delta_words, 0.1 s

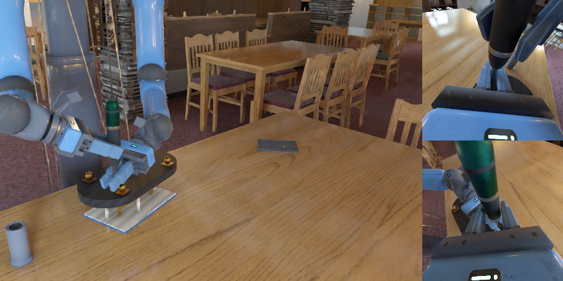R -209 353 793, 77 48 43, 47 4 -88, 37. L -219 435 778, -40 30 -86, -91 -5 41, 14. Base. Camera 573, 1 38 92, 100 -3 0

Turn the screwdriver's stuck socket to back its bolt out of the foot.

R right 1 tipaway 0 open 8 L right 2 down 1 near 1 tipaway 0 close 14 B500500500
